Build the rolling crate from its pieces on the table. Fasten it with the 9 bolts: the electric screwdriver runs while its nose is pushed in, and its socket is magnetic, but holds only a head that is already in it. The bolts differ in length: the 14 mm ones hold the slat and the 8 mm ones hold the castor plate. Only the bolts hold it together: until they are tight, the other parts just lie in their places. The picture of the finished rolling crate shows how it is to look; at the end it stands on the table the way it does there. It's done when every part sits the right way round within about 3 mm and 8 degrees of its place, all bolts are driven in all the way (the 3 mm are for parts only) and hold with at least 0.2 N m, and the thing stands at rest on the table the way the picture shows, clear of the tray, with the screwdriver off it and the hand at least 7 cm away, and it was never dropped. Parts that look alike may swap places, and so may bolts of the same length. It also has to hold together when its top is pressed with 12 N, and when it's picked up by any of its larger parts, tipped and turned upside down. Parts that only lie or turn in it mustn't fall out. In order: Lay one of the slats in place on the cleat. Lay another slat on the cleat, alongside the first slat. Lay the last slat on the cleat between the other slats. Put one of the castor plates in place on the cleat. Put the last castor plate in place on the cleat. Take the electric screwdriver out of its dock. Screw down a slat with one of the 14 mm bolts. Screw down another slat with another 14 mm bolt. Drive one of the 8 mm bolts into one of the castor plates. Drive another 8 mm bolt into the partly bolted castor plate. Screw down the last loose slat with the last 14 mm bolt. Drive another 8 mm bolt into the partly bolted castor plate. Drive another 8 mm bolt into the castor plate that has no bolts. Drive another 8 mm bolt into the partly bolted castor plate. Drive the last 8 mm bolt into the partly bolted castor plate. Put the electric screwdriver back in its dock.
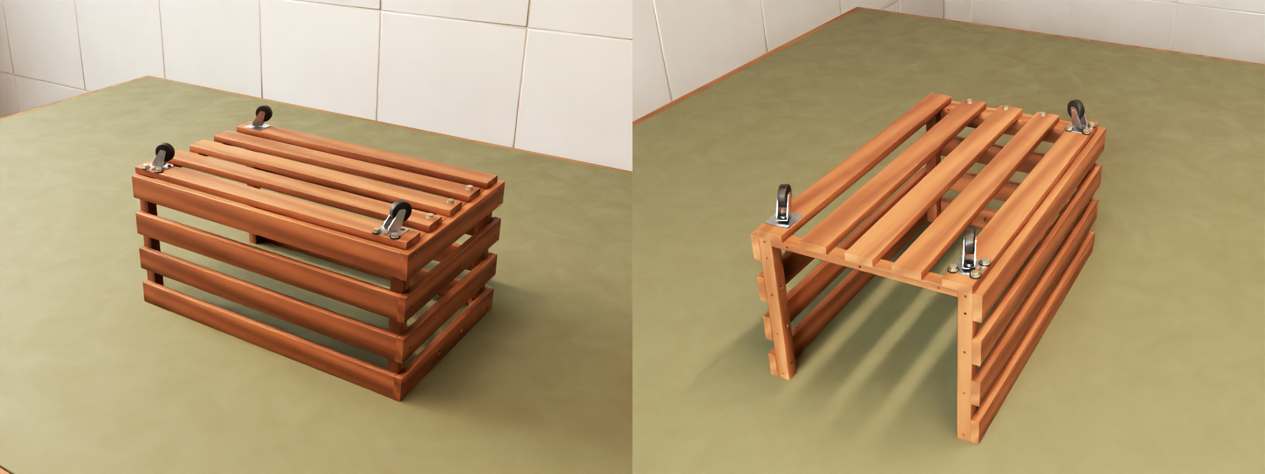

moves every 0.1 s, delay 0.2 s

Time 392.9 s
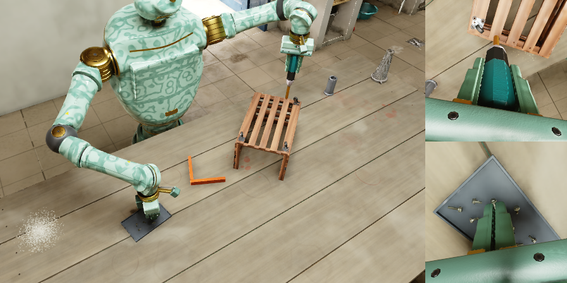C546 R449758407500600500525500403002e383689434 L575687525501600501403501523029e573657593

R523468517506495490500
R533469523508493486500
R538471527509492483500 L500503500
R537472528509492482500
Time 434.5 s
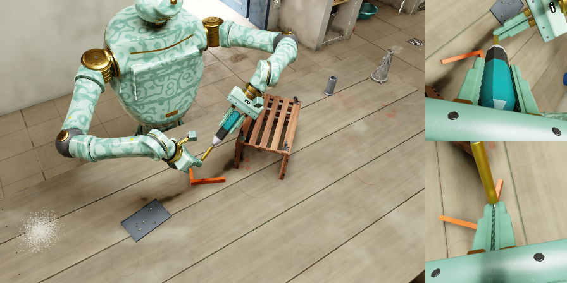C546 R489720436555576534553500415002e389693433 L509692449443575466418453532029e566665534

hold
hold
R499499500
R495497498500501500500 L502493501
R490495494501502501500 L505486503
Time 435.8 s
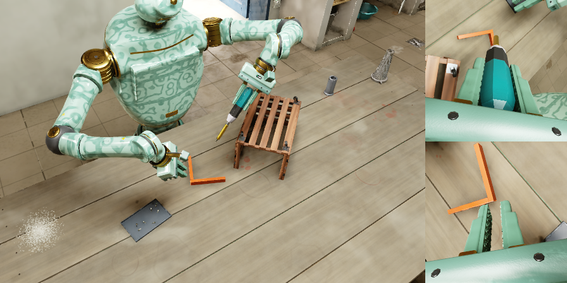C546 R474726429542587525498529404015e382690433 L522680465452583470413460529029e570655547

R477519490505540520500 L533498550507500489500
R476519489503541519500 L534498550507500489500
R476519489501541517500 L534498550508500489500
R476518489499541516500 L533498549508500489500
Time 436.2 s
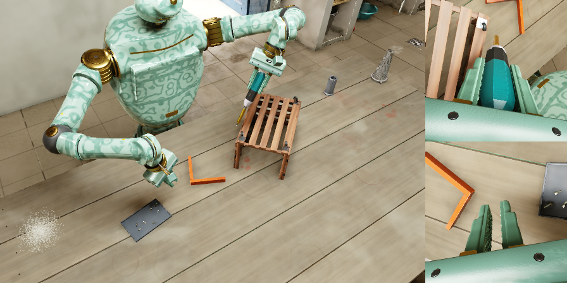C546 R464734425526595516440529426012e380689433 L536679485467592479407472526029e573651563

R477519491498540515505 L532498548508501489500
R478519492497539513500 L532497549508501489500
R483523494496530510497 L532496548507500489500
R488527497497519506500 L532496547507500489500
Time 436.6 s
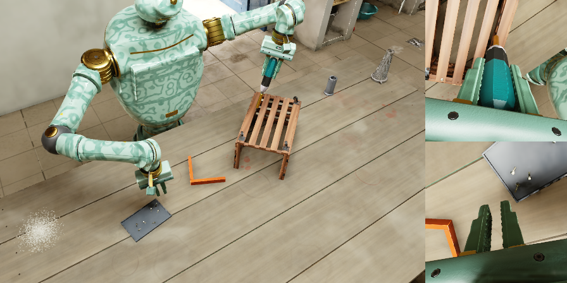C546 R454742421509599505404510475017e379690434 L550678506482598489404485524029e573650578

R494523499498510503500 L526502539506500491500
R498515500 L518509528505500494500
R500508500 L510512516503500496500
L504511507
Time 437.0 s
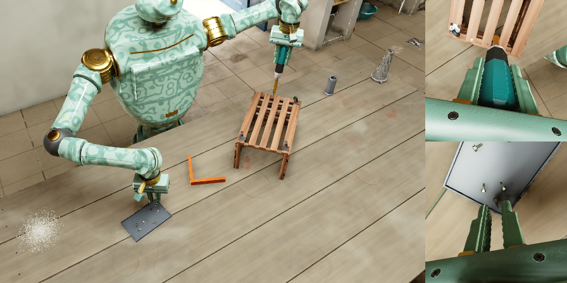C546 R449753419500600500400500507014e379695435 L563678524497600498403497523029e571652592

L500507502
hold
hold
hold
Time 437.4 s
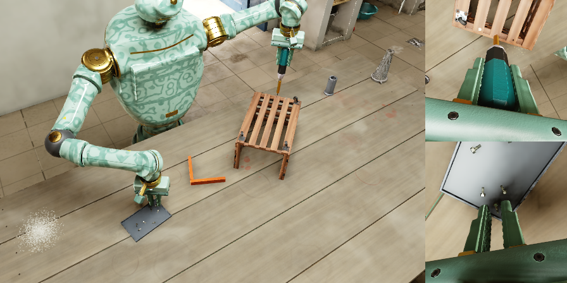C546 R449755419500600499400500507014e379696435 L566683528500600501403500523029e571655595

hold
hold
hold
hold
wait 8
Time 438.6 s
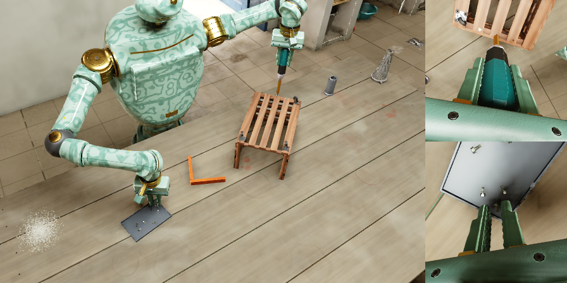C546 R449755419500600499400500507014e379696435 L566683528500600501403500523029e571655595

hold
hold
hold
hold
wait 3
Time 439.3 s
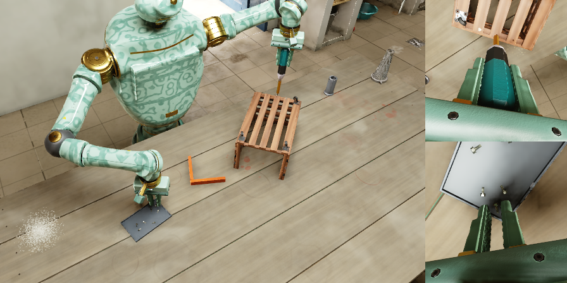C546 R449755419500600499400500507014e379696435 L566683528500600501403500523029e571655595

hold
hold
hold
hold
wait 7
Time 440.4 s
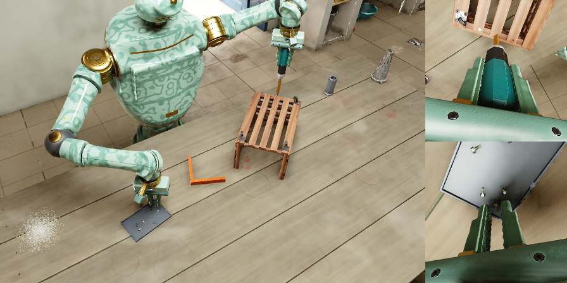C546 R449755419500600499400500507014e379696435 L566683528500600501403500523029e571655595

hold
hold
hold
hold
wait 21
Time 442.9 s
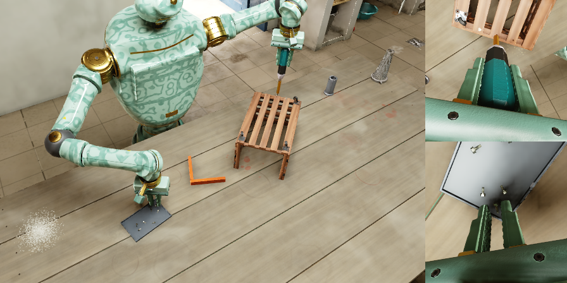C546 R449755419500600499400500507014e379696435 L566683528500600501403500523029e571655595

hold
hold
hold
hold
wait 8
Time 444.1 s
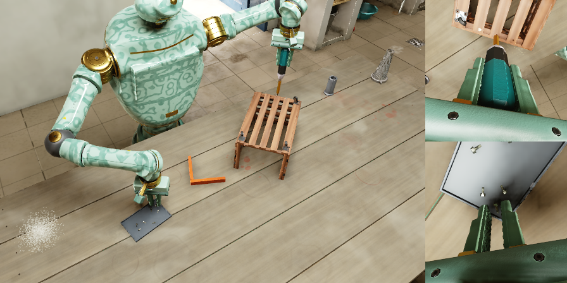C546 R449755419500600499400500507014e379696435 L566683528500600501403500523029e571655595

hold
hold
hold
hold
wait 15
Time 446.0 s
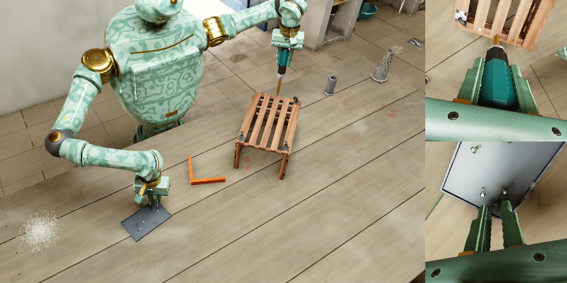C546 R449755419500600499400500507014e379696435 L566683528500600501403500523029e571655595

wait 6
L498499501
hold
L499500500
L499501500
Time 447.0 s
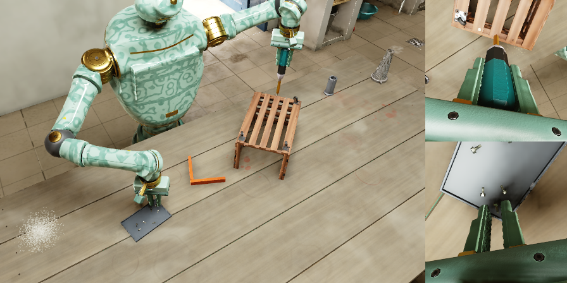C546 R449755419500600499400500507014e379696435 L566683529500600501403500523029e571655595

L499502501
L499502501
L500502500
L500501500
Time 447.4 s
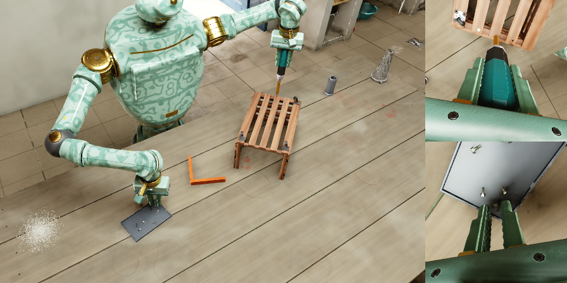C546 R449755419500600499400500507014e379696435 L565684529500600501403500523029e571656595

L500501500
L499501501
L499501500
hold
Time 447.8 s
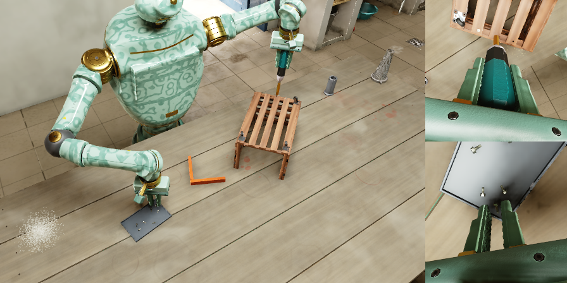C546 R449755419500600499400500507014e379696435 L566685528500600501403500523029e571656596

L500500500
hold
hold
L499498501
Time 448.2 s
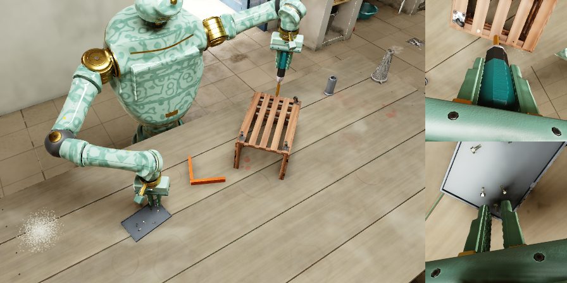C546 R449755419500600499400500507014e379696435 L566686528500600501403500523029e571656596

hold
hold
hold
hold
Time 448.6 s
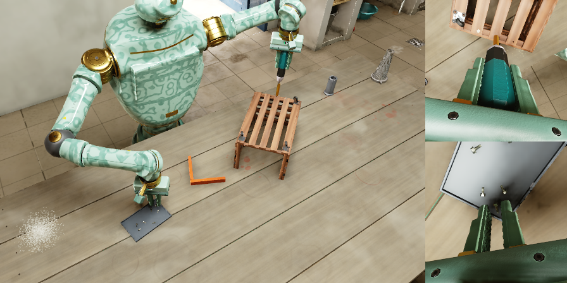C546 R449755419500600499400500507014e379696435 L566686528500600501403500523029e571657596

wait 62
L500500501
L500501501
L499502501
L499503500
L499504500
L500505500
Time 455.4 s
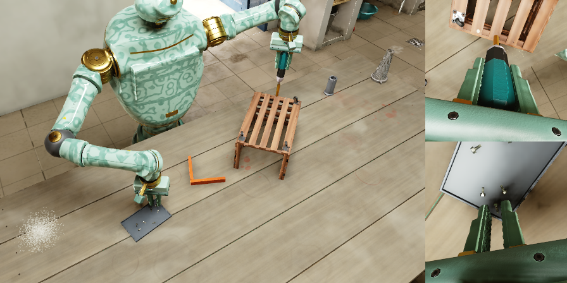C546 R449755419500600499400500507014e379696435 L565686529500600500403500523029e571657596

L500505500
hold
L500503501
L500503501
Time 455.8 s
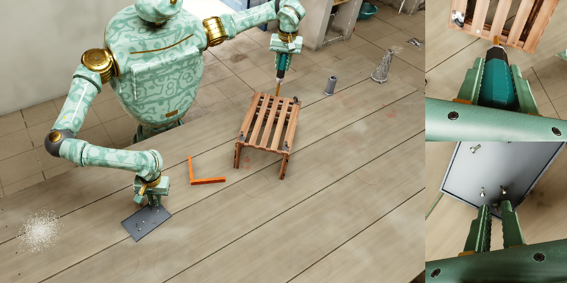C546 R449755419500600499400500507014e379696435 L565687528501600501403500523029e571657596

hold
hold
L500504501
hold
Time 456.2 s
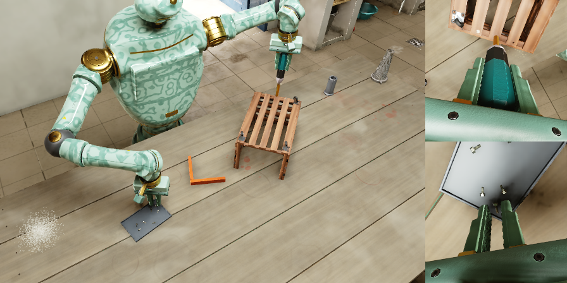C546 R449755419500600499400500507014e379696435 L565687529501600500403501523029e571657596

L500503501
hold
hold
hold
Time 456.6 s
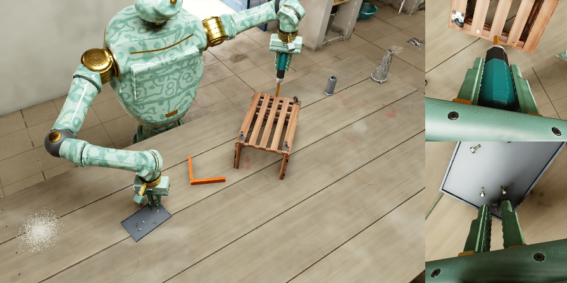C546 R449755419500600499400500507014e379696435 L565688529501600500403501523029e571658596

hold
hold
hold
L500504501
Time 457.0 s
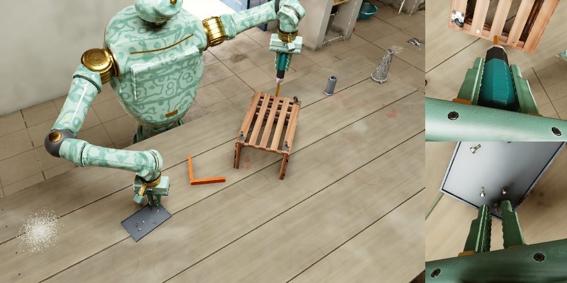C546 R449755419500600499400500507014e379696435 L565688529501600500403501523029e571658596

hold
L500504500
hold
hold
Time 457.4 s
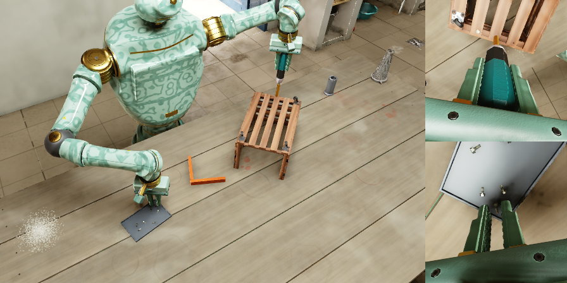C546 R449755419500600499400500507014e379696435 L565688529501600500403501523029e571658596

hold
hold
hold
hold
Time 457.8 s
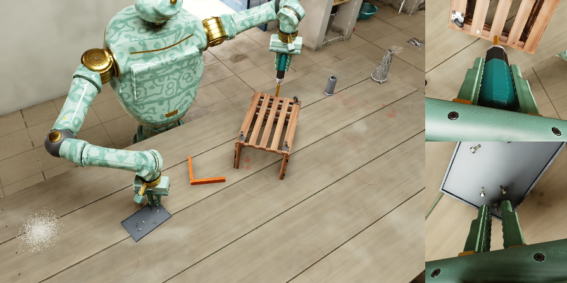C546 R449755419500600499400500507014e379696435 L565688528501600501403501523029e571658596

hold
hold
hold
hold
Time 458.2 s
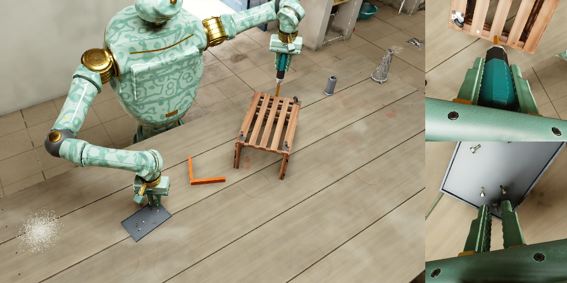C546 R449755419500600499400500507014e379696435 L565688528501600501403501523029e571658596

L500504500
L500504501
hold
hold
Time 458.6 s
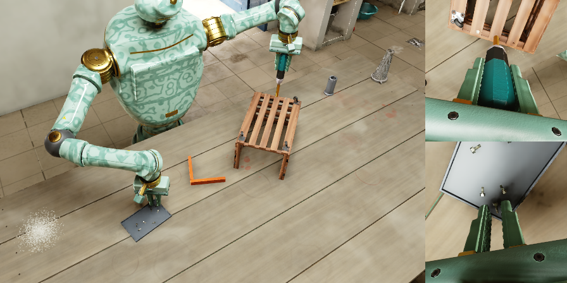C546 R449755419500600499400500507014e379696435 L565688528501600501403501523029e572658596

hold
hold
hold
hold
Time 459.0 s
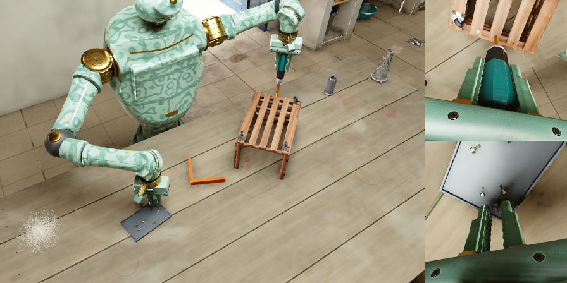C546 R449755419500600499400500507014e379696435 L565688529501600500403501523029e571658596

L500504501
hold
L500504500
hold
